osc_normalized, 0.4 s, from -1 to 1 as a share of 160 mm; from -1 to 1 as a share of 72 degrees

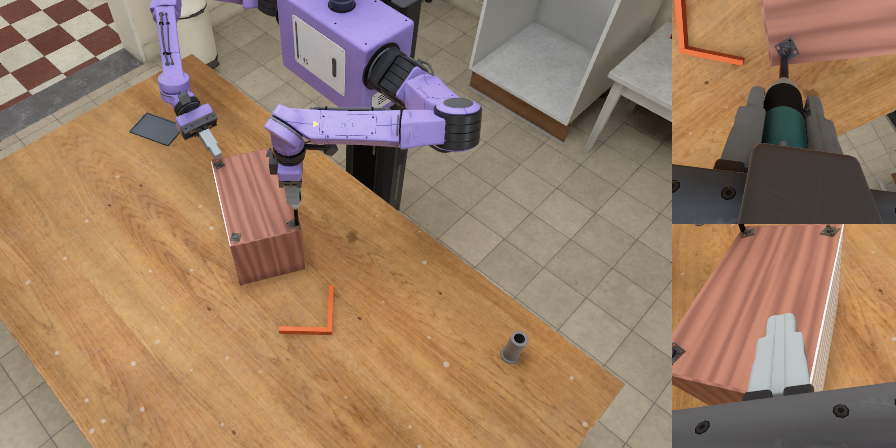R 459 -30 997, 10 91 -40, 99 -11 0, 0. L 428 251 1065, 1 1 -100, -68 -73 -1, 31. Base. Camera 929 951 2122, -39 -44 -81, -74 67 0

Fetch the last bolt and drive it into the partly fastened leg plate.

[0.000, 0.000, 0.000, 0.000, 0.000, 0.000, 1.00, 0.000, 0.000, 0.000, 0.000, 0.000, 0.000, 1.00, 0.000, 0.000, 0.000]
